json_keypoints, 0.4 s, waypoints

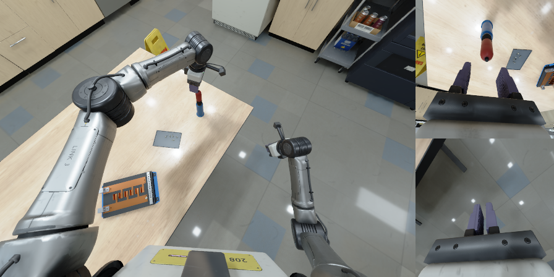R 441 -298 75, 28 13 -95, 44 -90 0, 9. L 665 81 246, 3 14 -99, -98 19 0, 52. Base. Camera 216 3 739, 36 2 -93, 5 -100 0
{"right": {"points": [407.5, -313.9, 188.8, 434.6, -284.7, 74.7, 447.2, -310.9, 74.7]}, "left": {"points": [661.2, 64.7, 365.2, 629.4, 88.1, 246.3, 700.1, 74.5, 246.5]}, "base": [0.0, 0.0, 0.000]}

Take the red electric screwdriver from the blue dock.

{"right": {"points": [407.4, -313.9, 188.8, 432.4, -280.3, 74.7, 449.4, -315.4, 74.7]}, "left": {"points": [662.0, 74.0, 294.3, 624.7, 80.7, 174.3, 699.3, 66.1, 174.3]}}
